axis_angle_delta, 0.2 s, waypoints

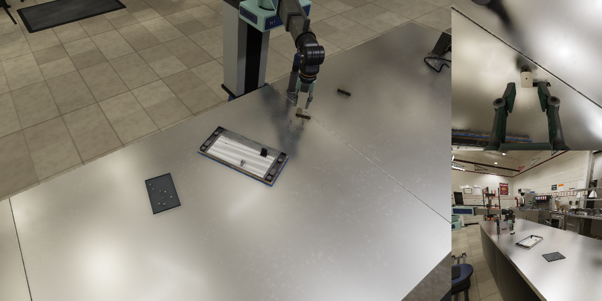R 699 -339 821, 0 -1 -100, 79 61 0, 39. Base. Camera 1376 -1156 1647, -56 36 -74, 54 84 -1

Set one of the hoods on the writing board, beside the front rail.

position: 0.0 0.0 0.0
